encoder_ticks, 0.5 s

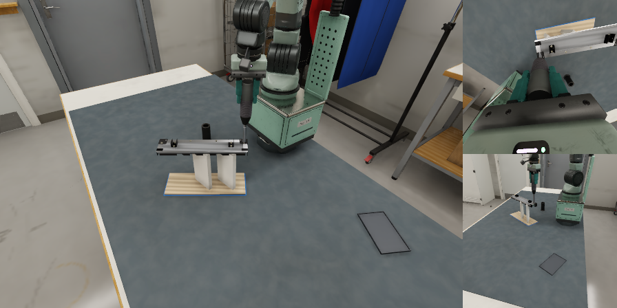R joints -39 0 -10 126 0 53 152, 286 126 1121, 1 0 -100, 84 -54 1, 37. Camera 703 676 1482, -42 -64 -65, -84 55 0
1604,2051,1932,3480,2043,2652,3775,37

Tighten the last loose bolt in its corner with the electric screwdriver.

1609,2053,1928,3475,2056,2656,3757,27
